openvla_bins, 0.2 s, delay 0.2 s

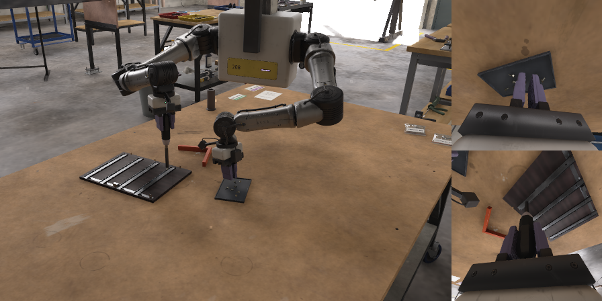R -200 -85 1367, -2 90 43, -87 19 -45, 27. L 13 80 1379, 9 94 33, 69 -30 66, 10. Base. Camera 705, 2 -90 -43

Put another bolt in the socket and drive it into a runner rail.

128 131 130 128 128 128 0 128 128 128 128 128 128 27 128 128 128
